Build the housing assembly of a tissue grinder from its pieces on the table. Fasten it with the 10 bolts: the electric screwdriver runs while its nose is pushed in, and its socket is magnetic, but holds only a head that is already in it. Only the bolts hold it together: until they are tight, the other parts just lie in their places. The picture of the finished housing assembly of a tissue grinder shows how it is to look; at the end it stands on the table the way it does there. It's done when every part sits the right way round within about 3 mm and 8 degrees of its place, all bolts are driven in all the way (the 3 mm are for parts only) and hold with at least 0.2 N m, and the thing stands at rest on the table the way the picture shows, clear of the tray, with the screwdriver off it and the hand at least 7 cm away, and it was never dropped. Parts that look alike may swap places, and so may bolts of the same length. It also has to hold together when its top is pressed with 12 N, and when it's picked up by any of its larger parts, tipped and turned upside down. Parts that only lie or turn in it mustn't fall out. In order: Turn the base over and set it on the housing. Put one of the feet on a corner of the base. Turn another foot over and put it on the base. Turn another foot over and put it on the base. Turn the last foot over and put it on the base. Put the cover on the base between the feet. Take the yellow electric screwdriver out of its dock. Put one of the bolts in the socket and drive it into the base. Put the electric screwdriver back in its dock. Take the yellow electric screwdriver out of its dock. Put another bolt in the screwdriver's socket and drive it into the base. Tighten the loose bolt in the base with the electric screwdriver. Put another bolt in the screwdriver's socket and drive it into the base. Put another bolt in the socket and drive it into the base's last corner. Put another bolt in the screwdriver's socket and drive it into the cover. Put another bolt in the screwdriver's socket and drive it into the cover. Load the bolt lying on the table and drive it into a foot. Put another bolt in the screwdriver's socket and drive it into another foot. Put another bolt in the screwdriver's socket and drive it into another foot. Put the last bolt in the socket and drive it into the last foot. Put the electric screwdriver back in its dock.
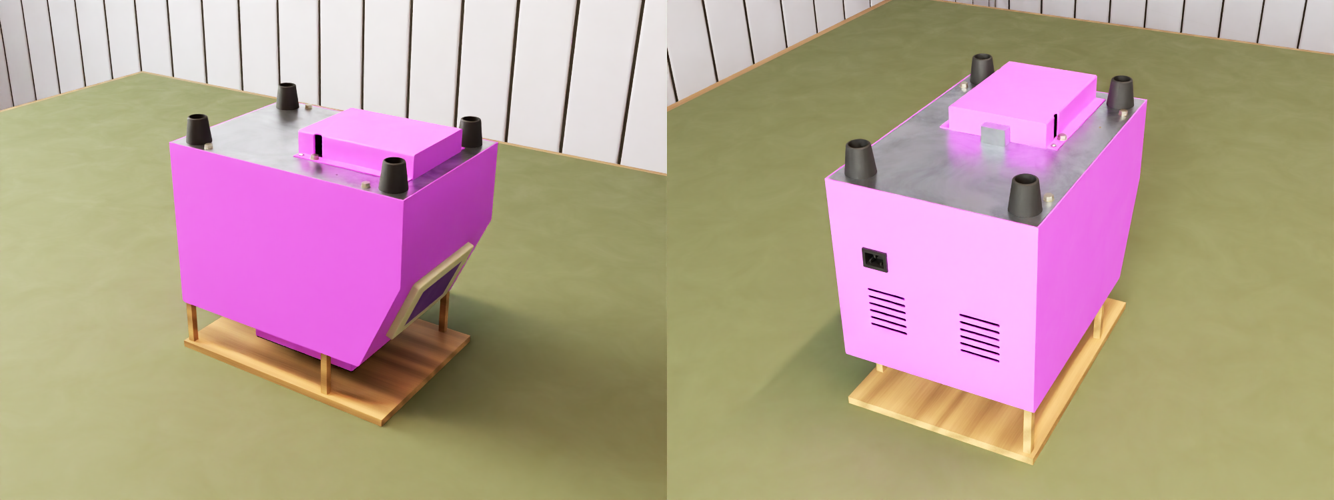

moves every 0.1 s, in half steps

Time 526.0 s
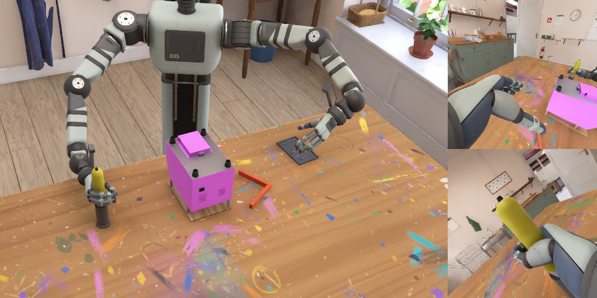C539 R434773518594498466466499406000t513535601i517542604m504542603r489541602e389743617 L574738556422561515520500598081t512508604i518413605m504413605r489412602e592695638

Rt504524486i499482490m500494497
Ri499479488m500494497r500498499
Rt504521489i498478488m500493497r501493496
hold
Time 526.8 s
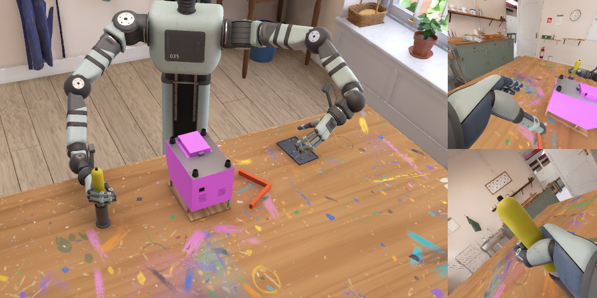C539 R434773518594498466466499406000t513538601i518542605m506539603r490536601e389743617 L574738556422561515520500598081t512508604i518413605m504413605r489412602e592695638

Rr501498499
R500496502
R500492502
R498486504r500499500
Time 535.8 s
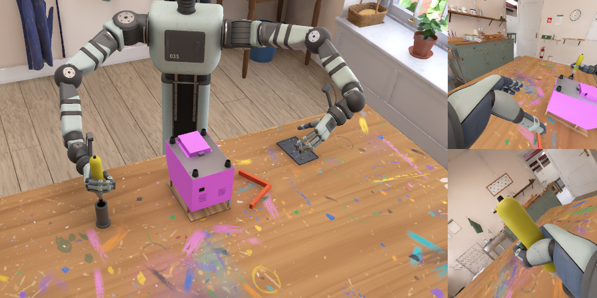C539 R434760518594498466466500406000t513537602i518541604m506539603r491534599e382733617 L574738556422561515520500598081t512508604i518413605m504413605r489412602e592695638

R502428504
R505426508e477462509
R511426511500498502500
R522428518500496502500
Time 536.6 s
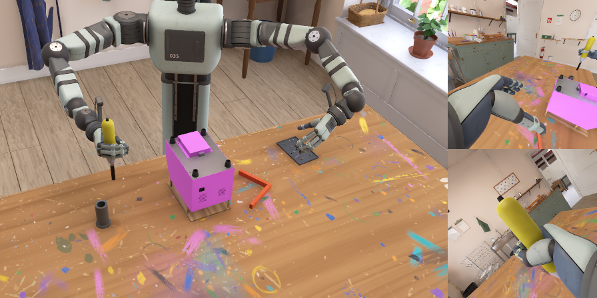C539 R446731525596498471471500404000t513537602i518541604m506539603r491534599e373715621 L574738556422561515520500598081t512508604i518413605m504413605r489412602e592695638

R565434541500490502500
R567432541500490502500
R567432541500490502500r500499499
R567432543500490502500
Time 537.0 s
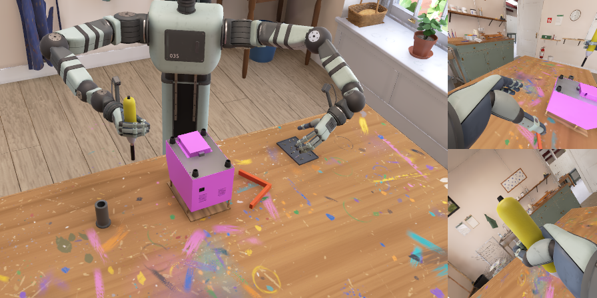C539 R461717534598499478478500402000t513537602i518541604m506539603r491533599e374707621 L574738556422561515520500598081t512508604i518413605m504413605r489412602e592695638

R565434543498490502500
R563434543498490500500i497473481
R565432541500490500500
R565432541500490502500e527468487
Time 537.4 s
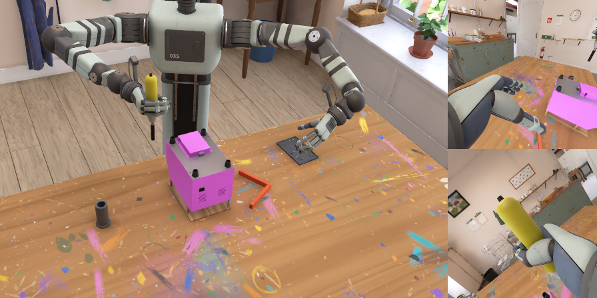C539 R473705542599498485485499401000t513537602i518540604m506539603r491533598e377699619 L574738556422561515520500598081t512508604i518413605m504413605r489412602e592695638

R563436542500490502500t505521489
R554444536500492502500
R543452530500494502500
R528468521
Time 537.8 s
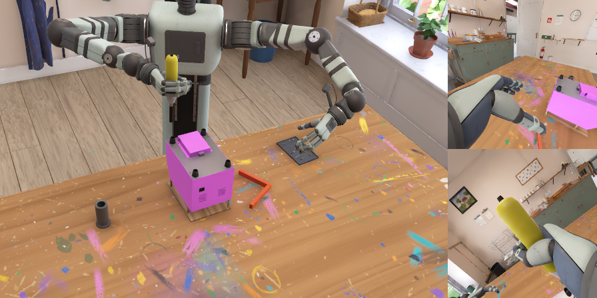C539 R488691550600499492492499400000t513537601i518540604m506539603r491533598e382692617 L574738556422561515520500598081t512508604i518413605m504413605r489412602e592696638

R516480514498498500500
R503488508
R498494504
hold
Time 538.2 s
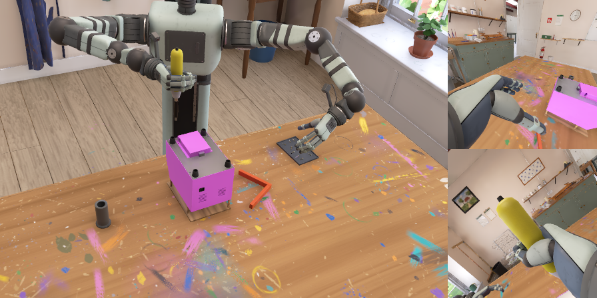C539 R490689552600499493493499400000t513537601i518540604m506539603r491533598e384691617 L574738556422561515520500598081t512508604i518413605m504413605r489412602e592696638

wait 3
Rt506521489
B499501502
B497504511
B492509526
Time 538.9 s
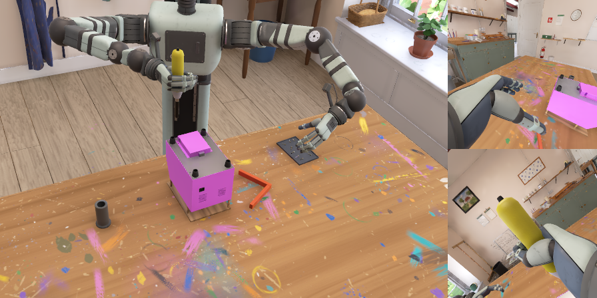C539 R492689552600499494494499400000t513537601i518540604m506539603r491533598e385691616 L575738558422561514518500598081t512508604i518413605m504413605r489412602e593696640

B487514542
B483519554
R507494509500500502500 B480522564
B478524569
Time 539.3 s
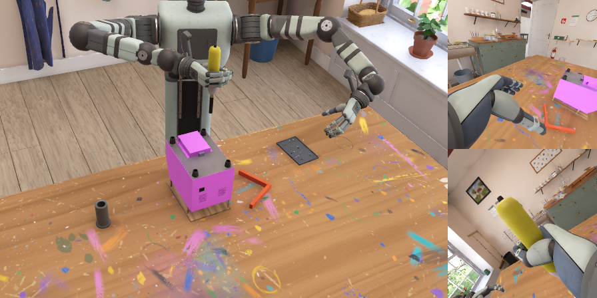C539 R521689564600499510510499400000t513537601i518540604m506539603r491533598e405691610 L603738582421561502503500600081t512508604i518413605m504413605r489412602e607695666

B478523569
B479522566
B482520559
B486516546
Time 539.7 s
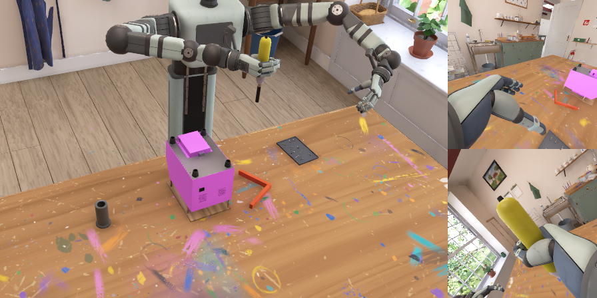C539 R552689582596499527527499404000t513537601i518540604m506539603r491533598e432691607 L629738615422561488485501599081t512508604i518413605m504413605r489412602e619695701

B490511532
B495505516
hold
hold
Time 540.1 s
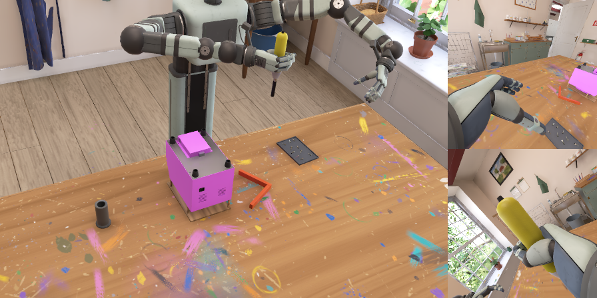C539 R564689592594499534534499406000t513537601i518540604m506539603r491533598e440691607 L639738631423561482477501597081t512508604i518413605m504413605r489412602e621695712

hold
hold
hold
hold
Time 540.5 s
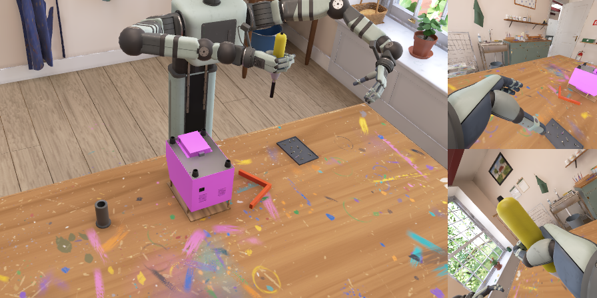C539 R564689592594499534534499406000t513537601i518540604m506539603r491533598e440691607 L638738630423561482477500597081t512508604i518413605m504413605r489412602e621696712

hold
hold
hold
hold
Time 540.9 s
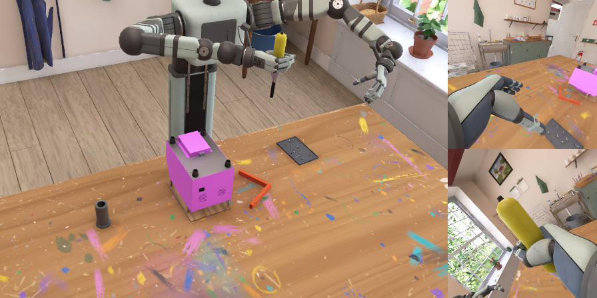C539 R564689591594499534534499406000t513537601i518540604m506539603r491533598e440691607 L638738630423561482477500597081t512508604i518413605m504413605r489412602e621696712

hold
hold
hold
Lm500504500r500501500
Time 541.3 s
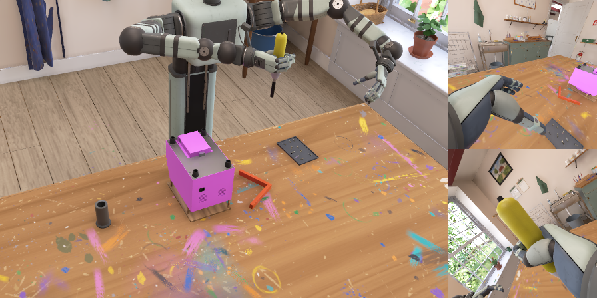C539 R564689592594499534534499406000t513537601i518540604m506539603r491533598e440691607 L638738630423561482477500597081t512508604i518413605m504413605r489412602e621696712

Lt500501500i498499500m500520496r500516500
Lt500502499i496499499m500541481r501541490
Li496499499m501543463r502550465
Lm502527467r502535458
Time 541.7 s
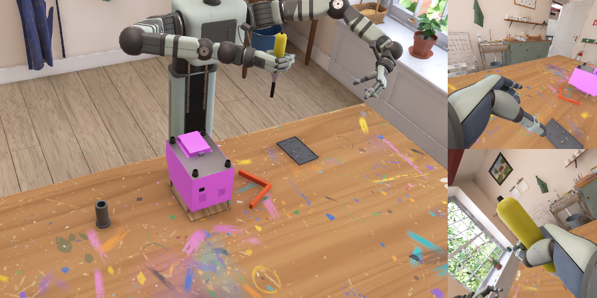C539 R564689592594499534534499406000t513537601i518540604m506539603r491533598e440691607 L638738630423561482477500597061t512510603i514414605m504459578r491462580e621696712

Rr500499499 Lr501513468
hold
Lm500501495r500500495
Rr500500501 Lr500499497
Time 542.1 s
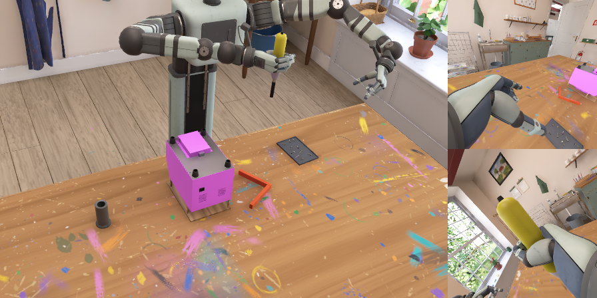C539 R564689592594499534534499406000t513537601i518540604m506539603r491532597e440691607 L638738630423561482477500597058t512510603i513415605m505464565r491467557e621696712

Lm500500497
hold
Rr501498499 Lt500493501i499502500
Lt500490498i499506498
Lt500487493i499508494
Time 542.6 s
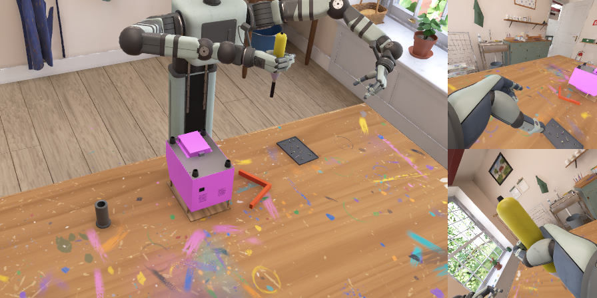C539 R564689592594499534534499406000t513537601i518540604m506539603r492532598e440691607 L638738630423561482477500597050t512504604i512418606m505464563r491466556e621696712

Rt506522489r500500499 Lt500488489i500509489
Lt501489489i501508487
Lt501490493i501508491
Rr500501500 Lt501489497i501509496
